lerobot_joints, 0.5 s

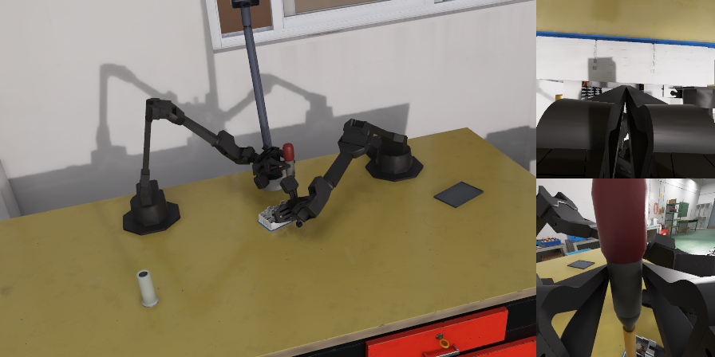R joints 87 14 121 49 -57 148, 216 25 192, 67 74 0, 74 -67 0, 31. L joints 50 57 55 58 95 -118, 251 -30 39, -83 -33 -46, 36 -93 1, 0. Camera 1875 -343 1095, -86 15 -49, 23 97 -10
{"right_j1.pos": 86.9, "right_j2.pos": 14.4, "right_j3.pos": 120.6, "right_j4.pos": 49.0, "right_j5.pos": -56.7, "right_j6.pos": 147.8, "right_grip.pos": 47, "left_j1.pos": 50.3, "left_j2.pos": 56.9, "left_j3.pos": 54.6, "left_j4.pos": 58.0, "left_j5.pos": 95.1, "left_j6.pos": -117.9, "left_grip.pos": 0}

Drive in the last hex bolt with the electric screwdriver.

{"right_j1.pos": 86.9, "right_j2.pos": 13.5, "right_j3.pos": 121.0, "right_j4.pos": 49.3, "right_j5.pos": -56.2, "right_j6.pos": 148.3, "right_grip.pos": 32, "left_j1.pos": 50.3, "left_j2.pos": 56.9, "left_j3.pos": 54.6, "left_j4.pos": 58.0, "left_j5.pos": 95.1, "left_j6.pos": -117.9, "left_grip.pos": 0}
